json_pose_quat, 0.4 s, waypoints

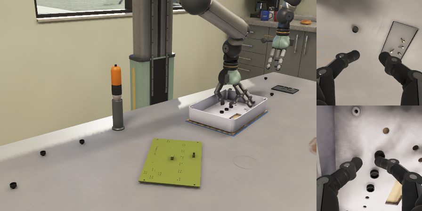R 332 62 36, 0 -1 -100, 89 45 0, 18, tips 0 -20 145, 23 103 129, 0 16 145, -23 100 132. L 332 421 142, 0 0 -100, -33 94 0, 29, tips 0 24 145, 23 -102 130, 0 -22 147, -23 -102 129. Base. Camera 1173 -986 514, -73 58 -35, 62 78 1
{"right": {"position": [0.332, 0.062, 0.036], "rotation": [0.003, 0.524, 0.852, -0.002], "gripper": 0.018, "thumb": [0.000, -0.020, 0.145], "index": [0.023, 0.103, 0.129], "middle": [0.000, 0.016, 0.145], "ring": [-0.023, 0.100, 0.132]}, "left": {"position": [0.332, 0.421, 0.142], "rotation": [0.001, -0.168, 0.986, 0.001], "gripper": 0.029, "thumb": [0.000, 0.024, 0.145], "index": [0.023, -0.102, 0.130], "middle": [0.000, -0.022, 0.147], "ring": [-0.023, -0.102, 0.129]}, "base": [0.000, 0.000, 0.000]}

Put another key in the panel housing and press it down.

{"right": {"position": [0.339, 0.069, 0.050], "rotation": [-0.001, 0.523, 0.852, -0.004], "gripper": 0.023, "middle": [0.000, 0.021, 0.148], "ring": [-0.023, 0.103, 0.128]}, "left": {"position": [0.332, 0.422, 0.142], "index": [0.023, -0.104, 0.128]}}
